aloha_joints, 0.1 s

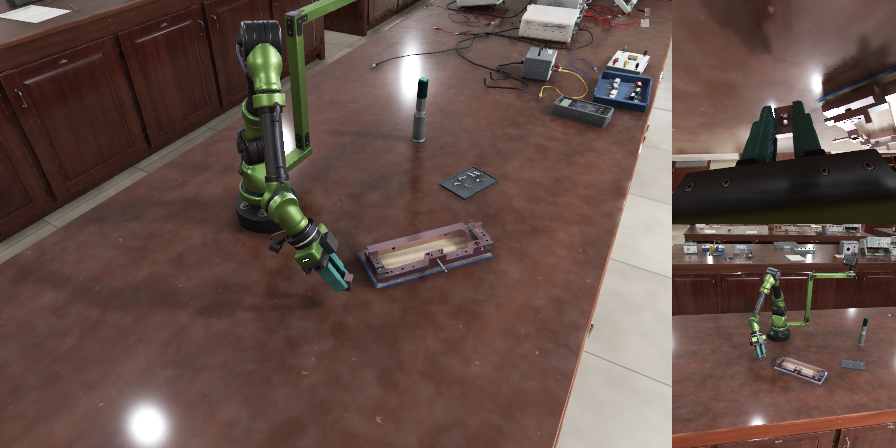R joints 29 18 -14 133 64 40 -139, 334 -164 823, 52 17 -84, -36 93 -4, 21. Camera 727 -774 1572, -42 65 -63, 85 53 -2
[0.506, 0.321, -0.251, 2.320, 1.113, 0.691, -2.434, 0.23]

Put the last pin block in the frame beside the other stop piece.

[0.302, 0.237, -0.319, 2.272, 0.773, 0.573, -1.966, 0.00]
